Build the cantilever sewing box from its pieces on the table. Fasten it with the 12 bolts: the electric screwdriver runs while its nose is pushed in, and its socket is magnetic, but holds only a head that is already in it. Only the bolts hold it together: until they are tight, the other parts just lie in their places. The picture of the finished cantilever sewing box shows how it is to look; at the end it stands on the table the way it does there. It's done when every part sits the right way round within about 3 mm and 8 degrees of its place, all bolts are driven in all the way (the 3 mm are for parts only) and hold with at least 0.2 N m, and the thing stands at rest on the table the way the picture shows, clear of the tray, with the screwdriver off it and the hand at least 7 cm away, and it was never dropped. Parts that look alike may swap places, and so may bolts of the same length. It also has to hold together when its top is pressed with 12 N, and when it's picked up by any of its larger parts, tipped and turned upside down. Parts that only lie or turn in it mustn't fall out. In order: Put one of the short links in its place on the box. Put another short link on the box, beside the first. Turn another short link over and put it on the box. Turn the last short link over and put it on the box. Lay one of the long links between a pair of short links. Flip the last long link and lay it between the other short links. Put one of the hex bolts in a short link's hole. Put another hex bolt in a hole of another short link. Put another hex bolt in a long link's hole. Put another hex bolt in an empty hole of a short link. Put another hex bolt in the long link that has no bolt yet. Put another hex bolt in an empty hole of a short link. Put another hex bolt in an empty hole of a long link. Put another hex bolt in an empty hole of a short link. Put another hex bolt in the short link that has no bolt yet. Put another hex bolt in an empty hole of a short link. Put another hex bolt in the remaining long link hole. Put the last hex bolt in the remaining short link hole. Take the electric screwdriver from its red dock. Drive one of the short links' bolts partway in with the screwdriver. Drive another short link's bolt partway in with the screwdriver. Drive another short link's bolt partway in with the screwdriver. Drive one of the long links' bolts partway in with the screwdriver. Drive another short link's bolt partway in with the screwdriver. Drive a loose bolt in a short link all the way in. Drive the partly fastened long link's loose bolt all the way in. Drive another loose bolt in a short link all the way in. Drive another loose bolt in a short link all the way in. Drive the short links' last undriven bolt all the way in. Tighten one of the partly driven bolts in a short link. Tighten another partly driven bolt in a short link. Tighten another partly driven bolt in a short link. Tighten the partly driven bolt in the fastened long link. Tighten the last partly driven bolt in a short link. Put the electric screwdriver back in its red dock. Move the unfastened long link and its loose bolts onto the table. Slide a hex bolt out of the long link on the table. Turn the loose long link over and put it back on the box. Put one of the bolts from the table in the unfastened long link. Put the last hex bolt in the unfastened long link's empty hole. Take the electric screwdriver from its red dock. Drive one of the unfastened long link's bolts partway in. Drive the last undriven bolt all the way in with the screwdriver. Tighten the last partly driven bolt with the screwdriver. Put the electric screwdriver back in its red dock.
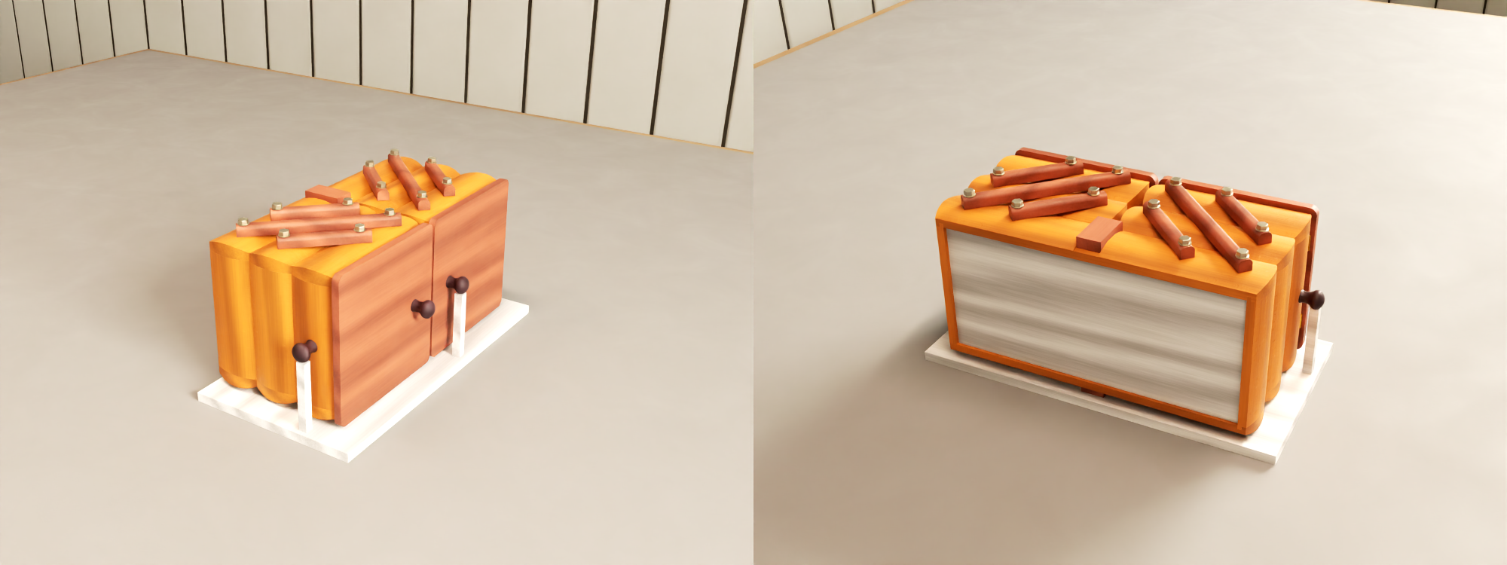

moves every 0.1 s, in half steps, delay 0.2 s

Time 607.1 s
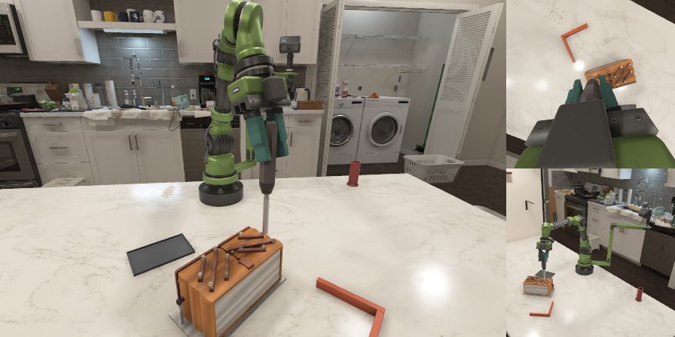C519 R505533351521595475423500436033e483482442

R445512457503512504500
R457518467503510504500
R474516482500508502500
R489514494500504502500
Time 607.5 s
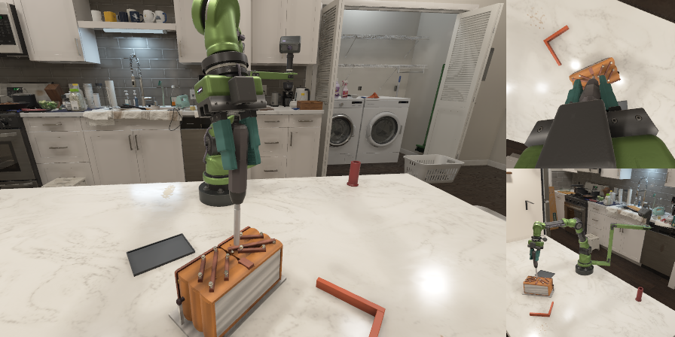C519 R493535341515596476417499444033e483486433

R498508498
R500504500
R500502500
hold
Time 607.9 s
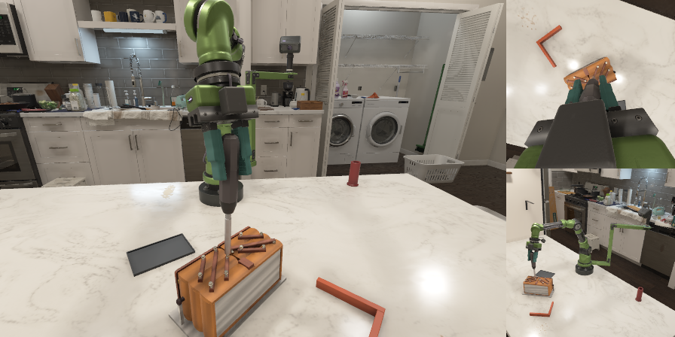C519 R491538341514596476416498445033e484486432

R500500500
R500500500
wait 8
R500502502
R498506502
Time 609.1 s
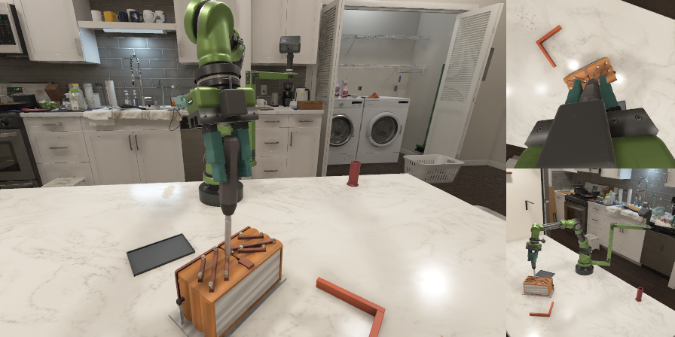C519 R491538340514596476416498445033e484486432

R498508502
R498514502
R498516500498500500500
R492512501498502500500
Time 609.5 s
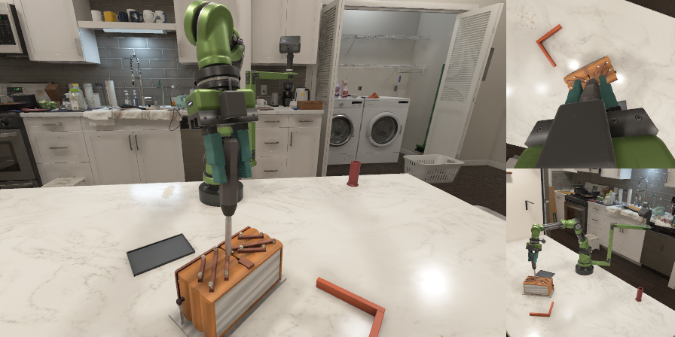C519 R492539341515596476416499445033e484486433

R488508502496502501500
R487506505494500499500
R487504506494500499500
R487498505494500501500
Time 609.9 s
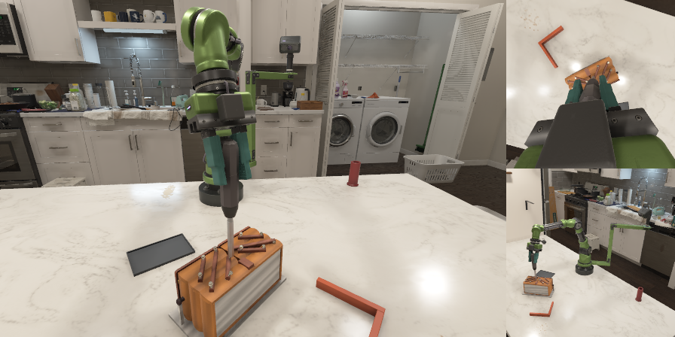C519 R491540342518595474416501446033e483485434

R489496504496500503500
hold
R494500499
hold
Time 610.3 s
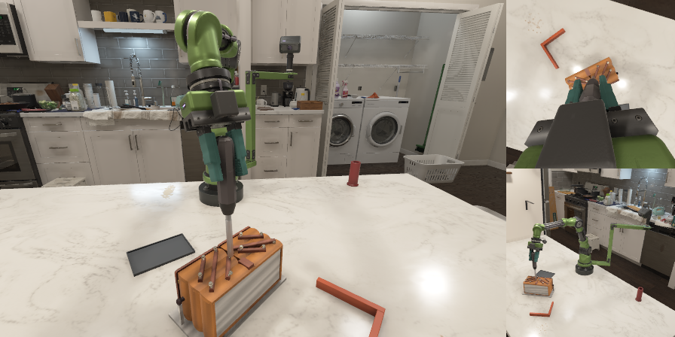C519 R490539343520593471416501446033e481483437

hold
hold
hold
hold
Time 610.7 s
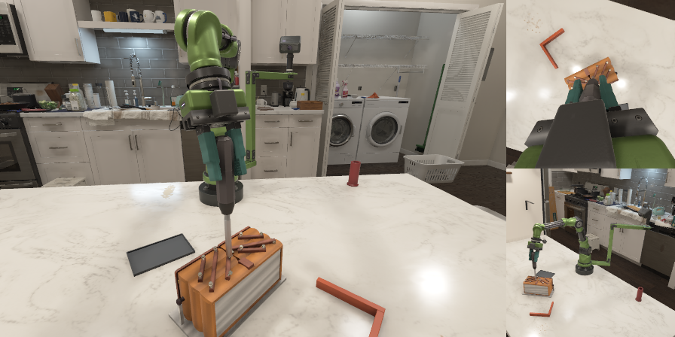C519 R490539343520594471416501446033e481483437

hold
R498502500
hold
hold
